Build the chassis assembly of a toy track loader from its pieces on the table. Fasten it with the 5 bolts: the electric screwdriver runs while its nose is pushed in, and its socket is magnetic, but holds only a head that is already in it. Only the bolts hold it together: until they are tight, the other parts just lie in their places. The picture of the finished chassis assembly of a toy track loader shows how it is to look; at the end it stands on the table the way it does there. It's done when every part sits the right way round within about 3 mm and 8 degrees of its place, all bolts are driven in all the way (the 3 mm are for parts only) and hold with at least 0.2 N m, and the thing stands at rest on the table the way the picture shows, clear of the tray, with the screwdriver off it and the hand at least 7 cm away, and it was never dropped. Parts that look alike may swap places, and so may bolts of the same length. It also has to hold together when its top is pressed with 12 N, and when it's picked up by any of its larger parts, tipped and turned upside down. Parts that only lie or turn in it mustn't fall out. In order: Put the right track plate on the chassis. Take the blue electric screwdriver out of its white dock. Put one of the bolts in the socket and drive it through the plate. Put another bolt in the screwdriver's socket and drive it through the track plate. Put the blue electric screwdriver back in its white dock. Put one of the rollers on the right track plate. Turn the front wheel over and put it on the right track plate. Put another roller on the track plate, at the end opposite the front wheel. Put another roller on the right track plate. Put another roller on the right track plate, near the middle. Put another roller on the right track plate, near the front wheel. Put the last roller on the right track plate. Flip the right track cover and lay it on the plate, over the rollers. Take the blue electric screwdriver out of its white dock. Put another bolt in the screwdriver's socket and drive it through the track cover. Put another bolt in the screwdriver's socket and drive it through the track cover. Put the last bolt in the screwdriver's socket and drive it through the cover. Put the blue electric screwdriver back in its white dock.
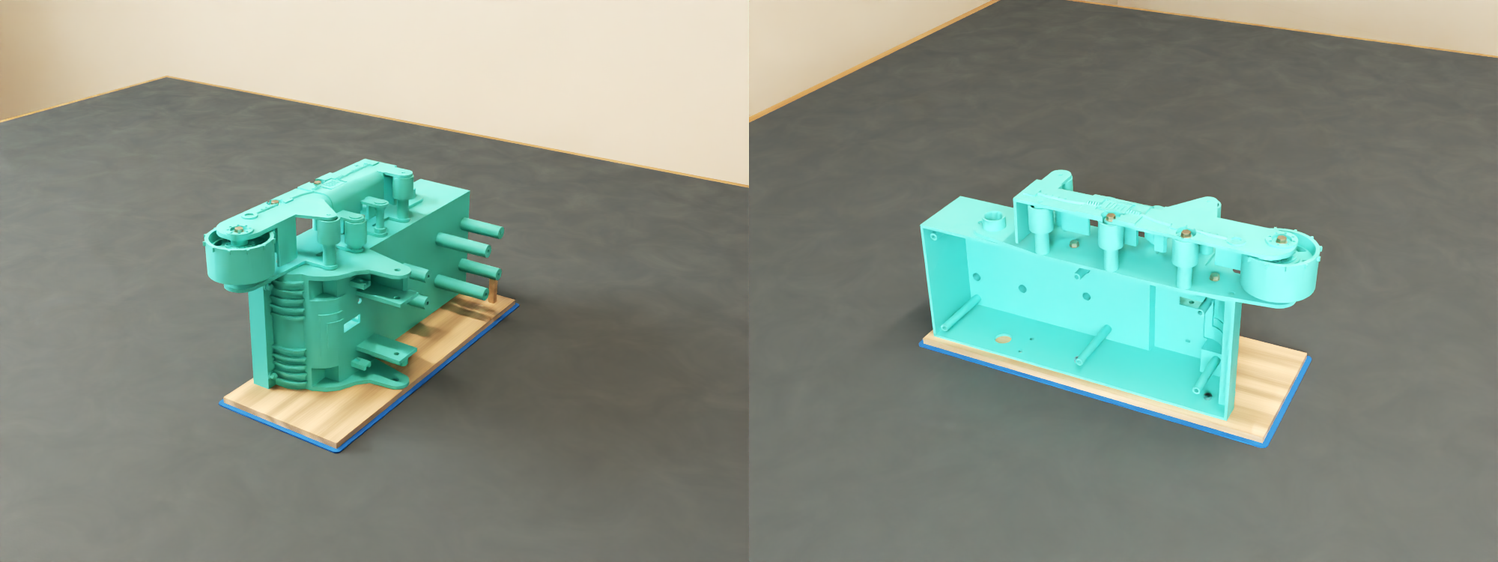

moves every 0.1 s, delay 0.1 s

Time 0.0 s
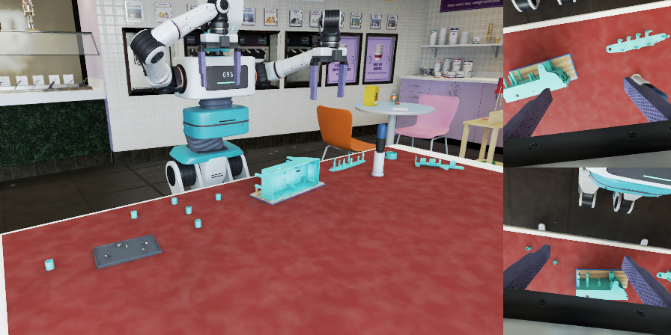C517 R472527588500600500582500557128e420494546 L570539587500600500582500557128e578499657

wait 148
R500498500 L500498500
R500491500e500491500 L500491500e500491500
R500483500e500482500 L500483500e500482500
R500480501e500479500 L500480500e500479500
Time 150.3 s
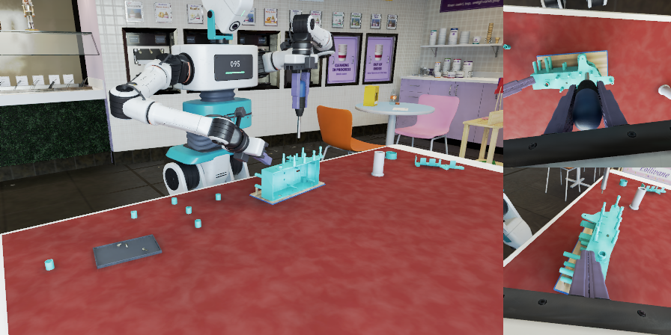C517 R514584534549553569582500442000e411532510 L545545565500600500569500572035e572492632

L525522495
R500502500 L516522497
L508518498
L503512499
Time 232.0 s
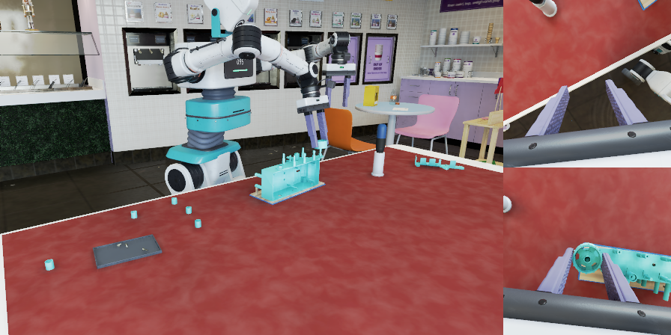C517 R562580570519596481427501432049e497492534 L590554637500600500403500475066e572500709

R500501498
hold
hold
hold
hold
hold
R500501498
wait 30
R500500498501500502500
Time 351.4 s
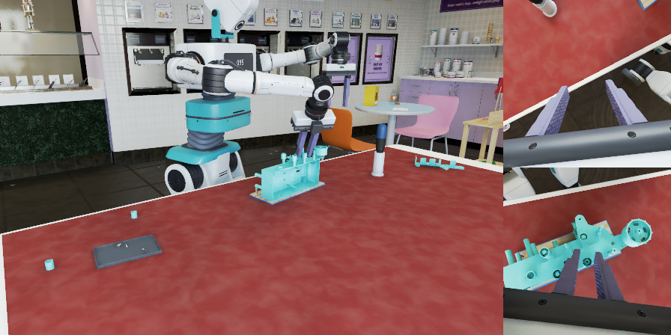C517 R544583551490587547598500522025e477517512 L590554637500600500403500475066e572501708

R501492498
R501486496
R501479492
R502473487
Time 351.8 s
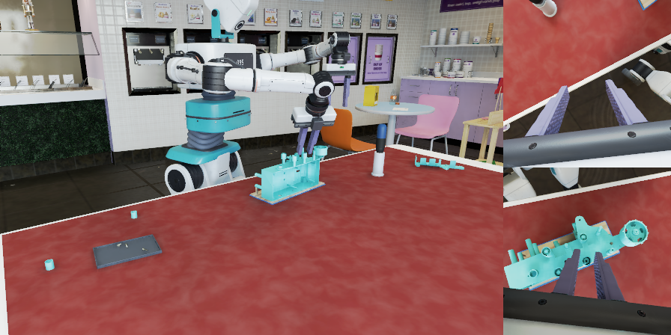C517 R545579550490587547598500522025e477515512 L590554637500600500403500475066e572501708

R499472483500502502500
R493475482500505504515
R485481481499509507500e488487494
R476488480499513509500 Le500501499
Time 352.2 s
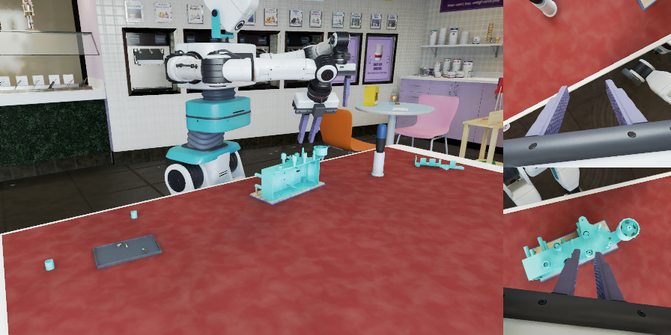C517 R544568543489587548598502518025e476510512 L590554637500600500403500475066e572501708

R468499481499517512500e474496488
R460509483499520515500
R457511484498522516500
R455515483498523518500
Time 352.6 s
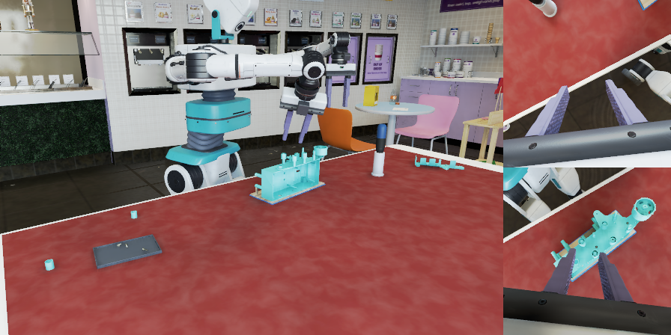C517 R530566534486586549598520492040e464508506 L590554637500600499403500475066e572501708

R454516483498523518500
R453517483497523518500
R453517483497523518500
R453517483497523518500
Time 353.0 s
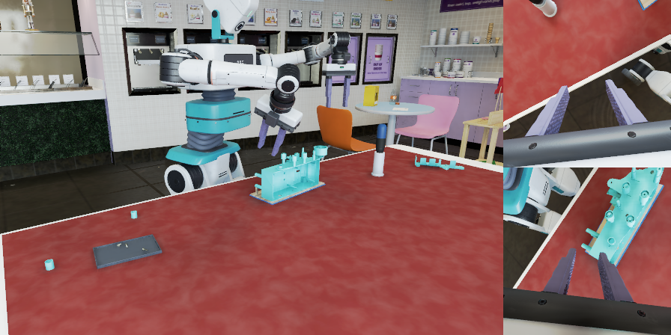C517 R510573527482584551580543458040e448510502 L590554637500600500403500475066e572501708

R453517484496522519500e469500499
R454516485496522519500
R454515485495522519500
R452517484495522519500
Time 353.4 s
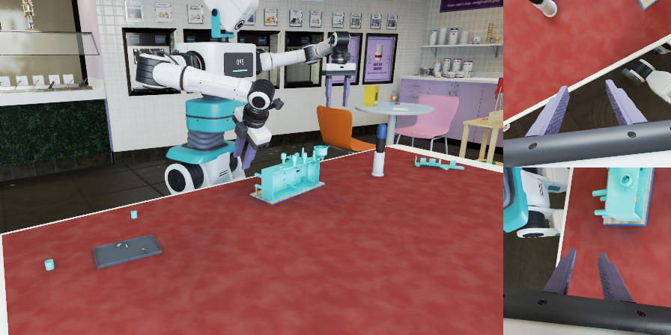C517 R489581519477581554546558432040e433511501 L590554637500600500403500475066e572500709

R451516484495521519500
R452516484494521519500
R453516484494521519500
R453517483494521519500
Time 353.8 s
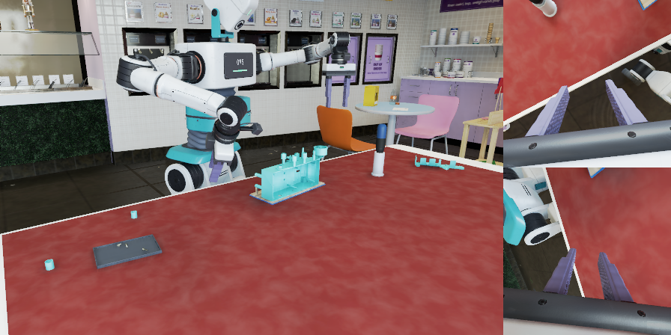C517 R470587513473579555508559420040e420512503 L590554637500600500403500475066e572501709

R453518483493521520500
R452518485493520520500
R451517485492520519500
R453515483492520519500
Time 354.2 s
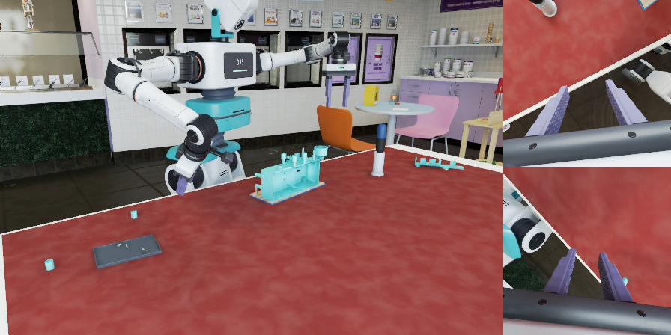C517 R447596505468575558460544420040e412514505 L590554637500600500403500475066e572501709

R454515483492519520500
R456515484492518519500
R461513486493516516500
R469511488494513513500
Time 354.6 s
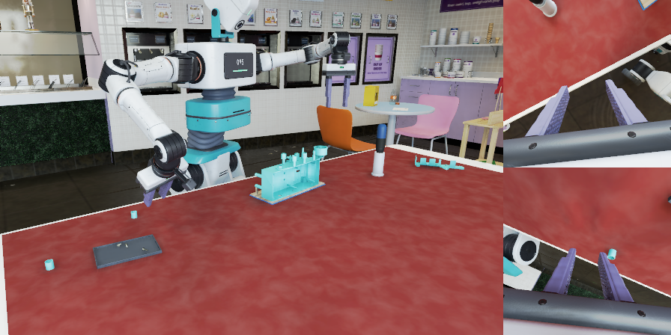C517 R426603497464572559428518433040e408515506 L590554637500600500403500475066e572501709

R478509491495509510500
R485506495497506507500
R492503497498503504500
hold
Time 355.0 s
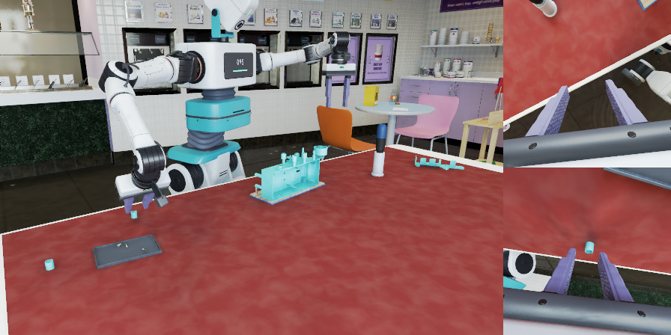C517 R416606493463571560417503445040e409517506 L590554637500600500403500475066e572501709

hold
hold
hold
hold
hold
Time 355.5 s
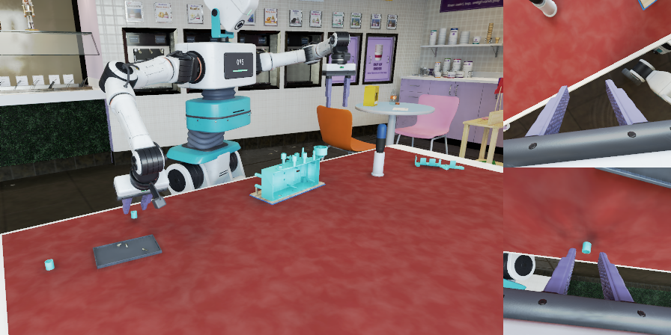C517 R415607493462571559416500446040e409517506 L590554637500600500403500475066e572501709

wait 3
R499501501500500500492
R498504503
R497507506
R496510509
R494511510
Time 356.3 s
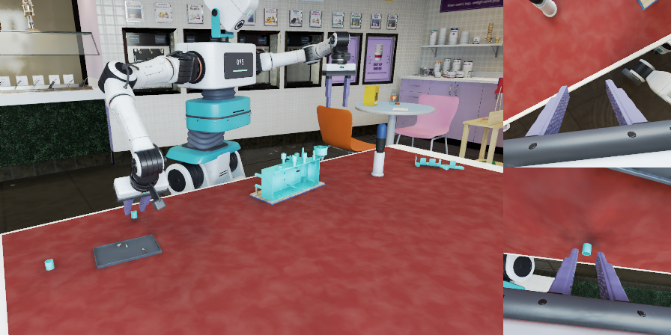C517 R414609495462571559416500446032e408517506 L590554637500600500403500475066e572501709

R494510509
R496507507
R497505505
R498503503
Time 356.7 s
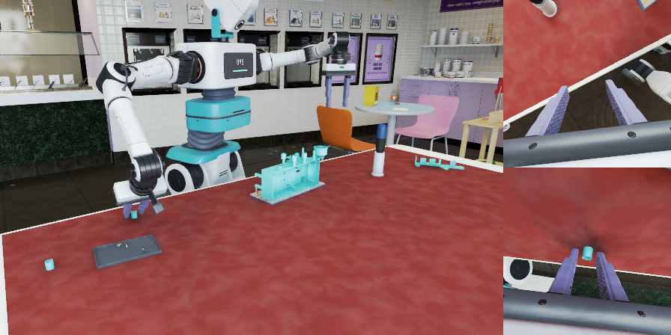C517 R412613498462571560416500446032e407517507 L590554637500600500403500475066e572501709

hold
hold
R500500499500500500468
hold
hold
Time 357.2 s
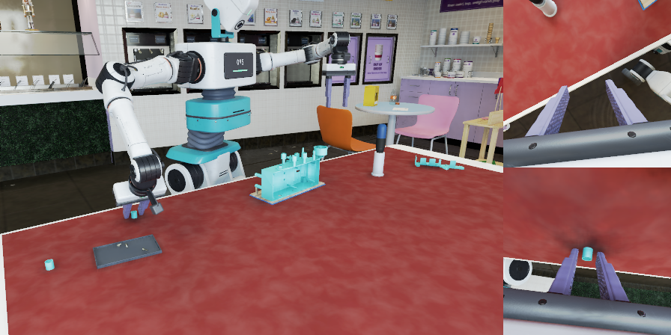C517 R411613499462571559416500446032e406517507 L590554637500600500403500475066e572501709

hold
hold
hold
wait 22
R500498500
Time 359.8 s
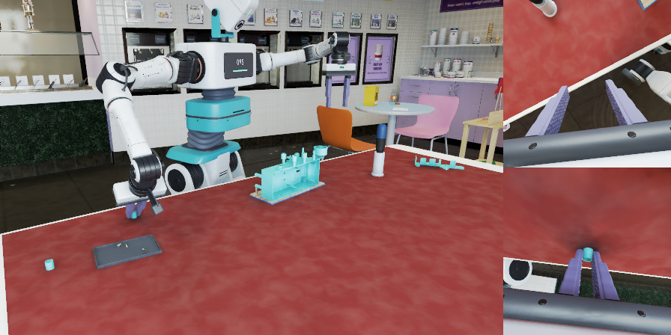C517 R411613499462571559416500446016e406517507 L590554637500600500403500475066e572501709

R501494500
R503489501
R505484502500501500500
R510478505499501500500
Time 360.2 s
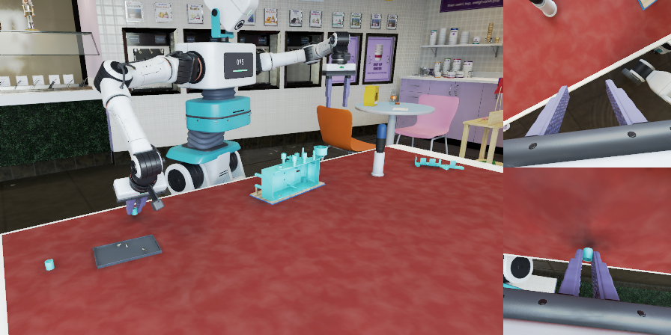C517 R412610499462571559416500446016e405516508 L590554637500600500403500475066e572501709

R517473508499501500500
R525470511498502499500
R531469512497503499500
R536468514497503499500
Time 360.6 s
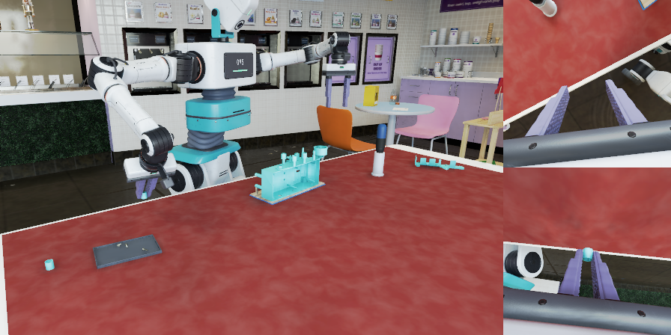C517 R421598503464574557415499448016e399513511 L590554637500600500403500475066e572501709

R539468517497503499500
R539468518497503499500
R539468517497503499500
R540470516497504498500
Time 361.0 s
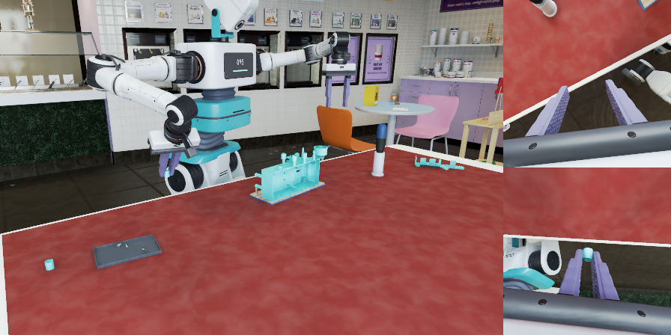C517 R438583510468578554412497452016e397512512 L590554637500600500403500475066e572501709

R542472516497504498500
R544477518497503498500
R544483521497503499500
R546489521497504499500
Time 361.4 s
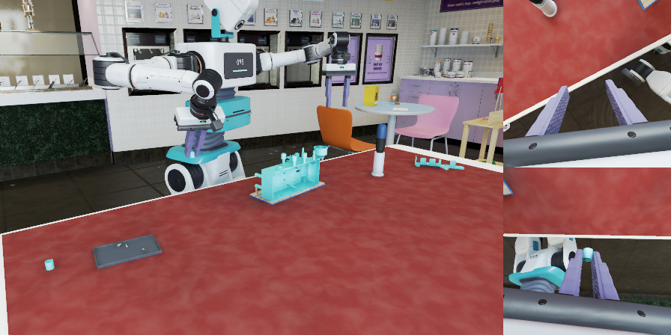C517 R457572518472582550410496456016e403512508 L590554637500600500403500475066e572501709

R549494520497504498500e531494488
R551497521497503497500
R551500522496503498500
R551501521496504498500e540495492
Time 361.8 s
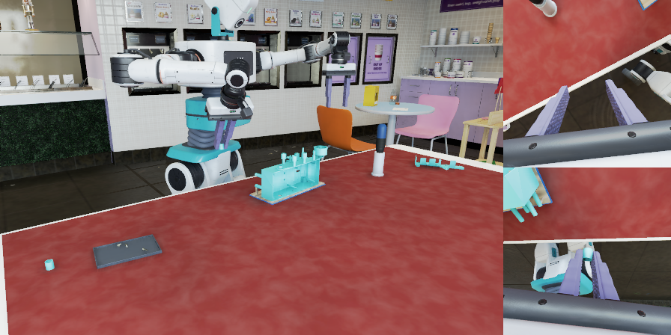C517 R478569528476585547408496461016e417510503 L590554637500600500403500475066e572500709

R551501520497504497500 Le500504499
R551502520496504497500e542495497
R550502520496504498500 Le500503499
R551502520496503497500e545493503
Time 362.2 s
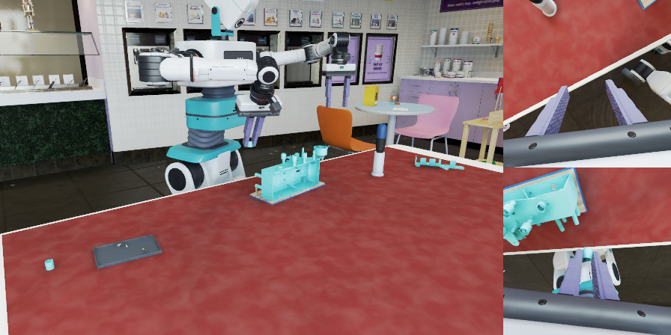C517 R501569537481588543406496466016e436509501 L590553637500600500403500475066e572500709

R551505521497503498500
R551503520496504497500
R549505520496504497500
R550505520496504497500
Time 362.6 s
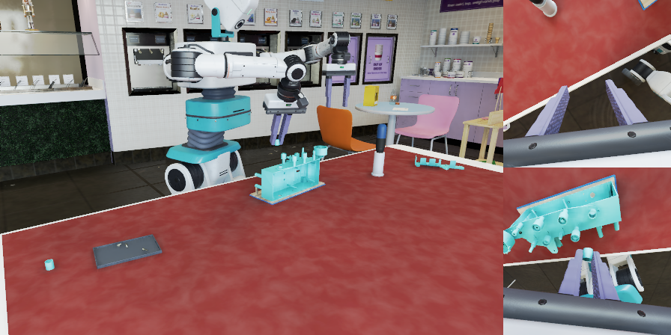C517 R523571547486591539404497471016e457507504 L590554637500600500403500475066e572500709

R551506521496504498500
R547507520497503498500
R542509517497503497500
R534509513497503497500
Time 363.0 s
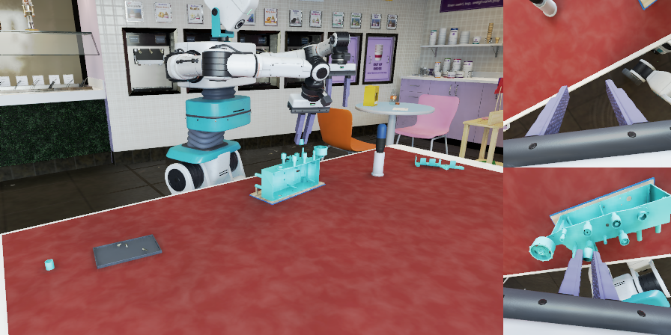C517 R544574557490593535403498476016e477507512 L590554637500600500403500475066e572500709

R524509510498502498500
R515508506
R507506502
R502503500
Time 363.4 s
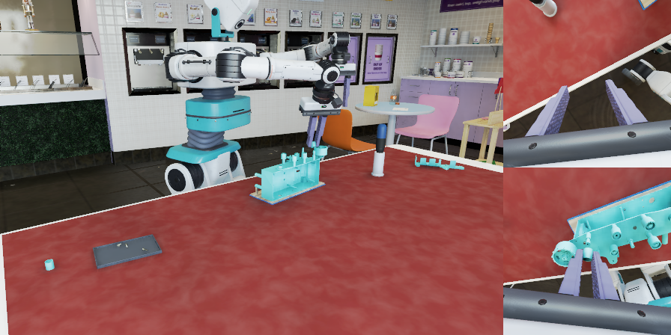C517 R554577561492594533402500478016e486508519 L590554637500600500403500475066e572500709

hold
R500500500499500500500
hold
hold
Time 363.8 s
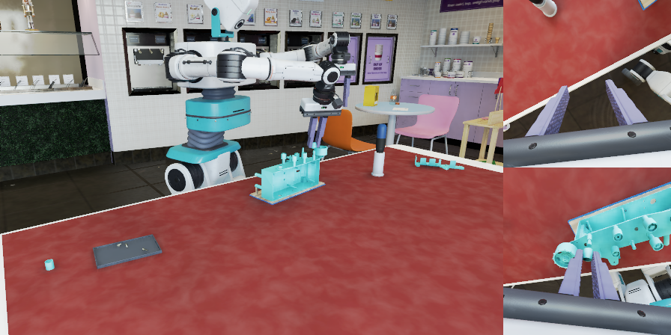C517 R554578561493594533402500478016e487509519 L590554637500600500403500475066e572500709

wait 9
R500501500
R500503500
R500504499501500500500
R500504499
R500504499
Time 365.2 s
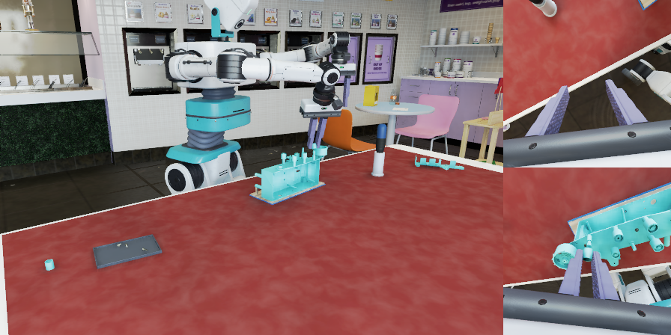C517 R554579561493594533402500478016e487509519 L590554637500600500403500475066e572500709

R501503498
R501501497
R501500497
R501500496
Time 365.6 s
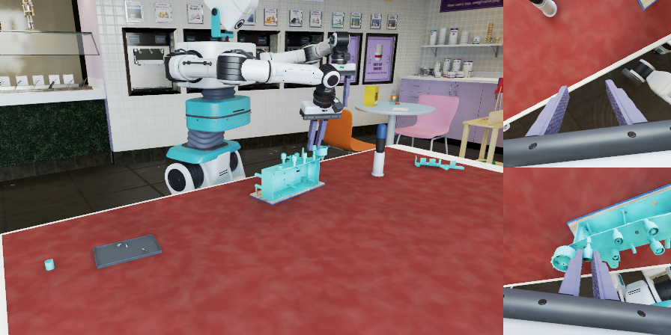C517 R554580560492594534402500478016e487510519 L590554637500600500403500475066e572500709

R502500495504501501500
R502500495510501502500
R502500495513500502500
R501500495514500502500
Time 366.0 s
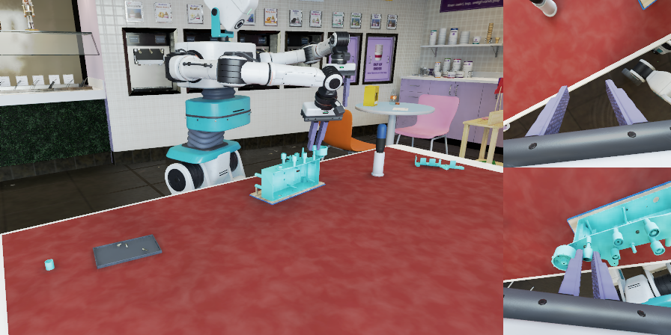C517 R554580560490590542402499478016e487513520 L590554637500600500403500475066e572500709

R501501495515501502500
R501501495515501503500
R501501496514500503500
R501502497509500502500
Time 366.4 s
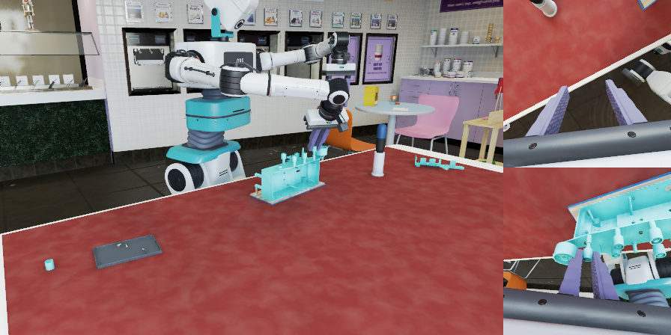C517 R554579559486577563402500478016e489520522 L590554637500600500403500475066e572500709

R501503498
R501503499
R501504499
R501505499
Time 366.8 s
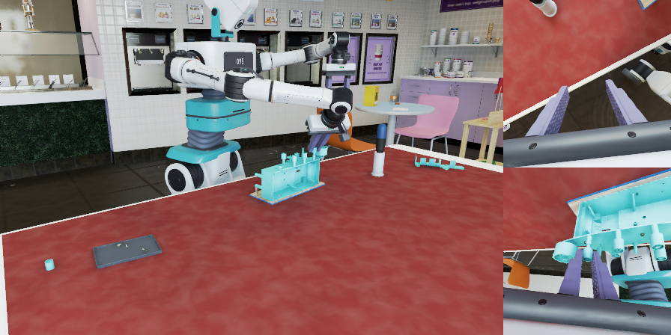C517 R554580559484571569402500478016e491523525 L590554637500600500403500475066e572500709

R500505499
R500504499
R500504499
hold
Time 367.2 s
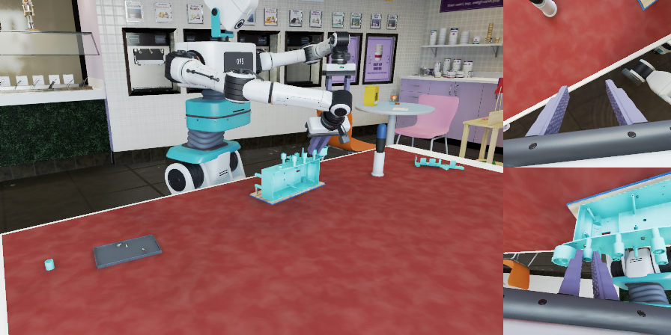C517 R554582559485571569402500478016e491523525 L590554637500600500403500475066e572500709

hold
hold
hold
hold
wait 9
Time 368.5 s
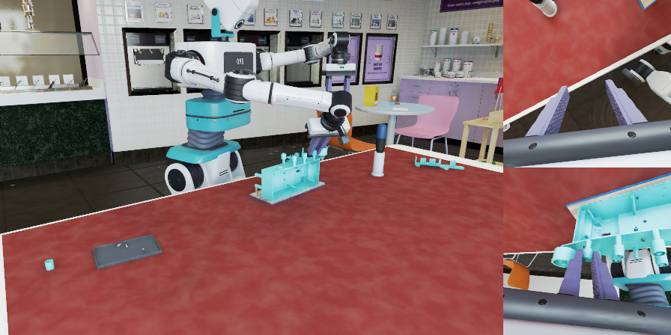C517 R554583559485571569402500478016e491524525 L590554637500600500403500475066e572500709

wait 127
R500500499500500500514
R500500499500500500509
hold
hold
R501499500
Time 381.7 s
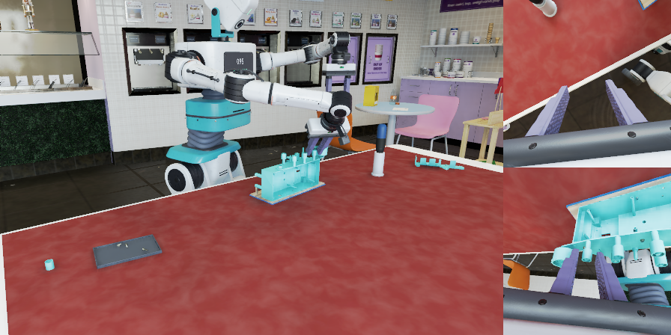C517 R554583559485571569402500479026e491524525 L590554637500600500403500475066e572500709

R501497499
R501494497
R502489494
R503483490
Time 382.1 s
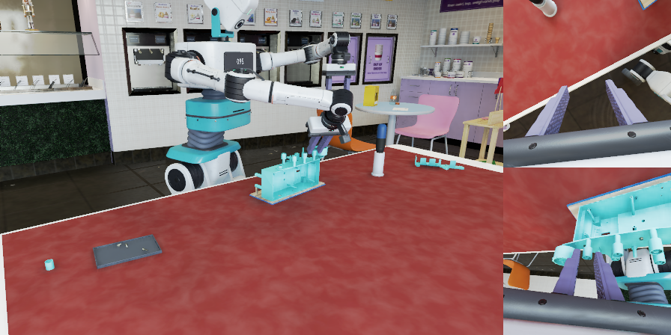C517 R555581558485571569402500479025e492523525 L590554637500600500403500475066e572500709

R503477483
R502475477500500501500
R497478473499501503500
R490483471496501505515
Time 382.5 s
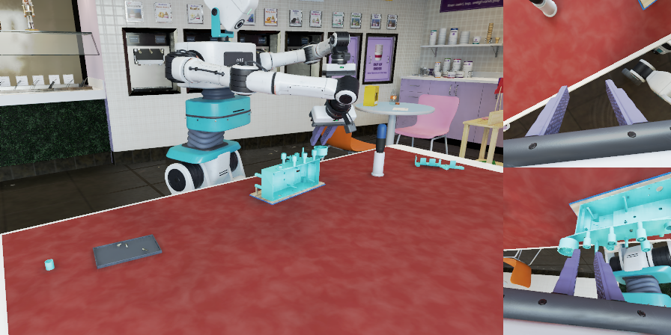C517 R556571549484571569402499479025e495518528 L590554637500600500403500475066e572500709

R481490470494501507500
R472498470493502509500
R462507470491503511500
R456511471490503512500
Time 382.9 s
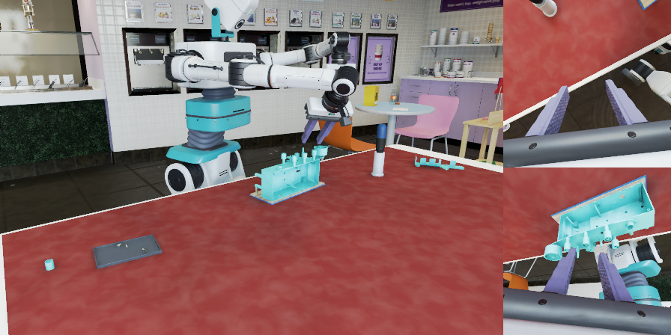C517 R546568536478575562403486483040e494514527 L590554637500600500403500475066e572500709

R453512472489503512500
R453513472489503512500
R454513471489503512500
R455513471488504512500e473493485
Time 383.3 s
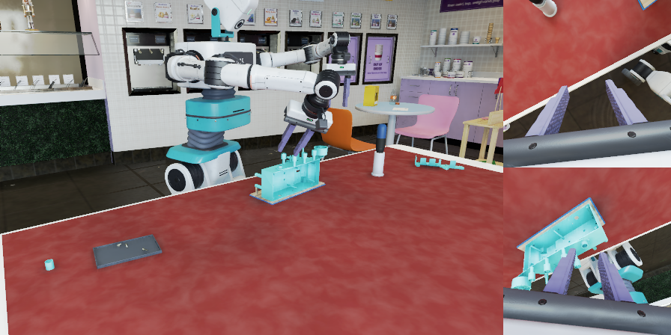C517 R526574523467580550406466492040e478513513 L590554637500600500403500475066e572500709

R455514471487504511500 Le500500500
R454514471487504510500e472496488
R455514470487504510500 Le500503499
R456513471487504510500e475495491
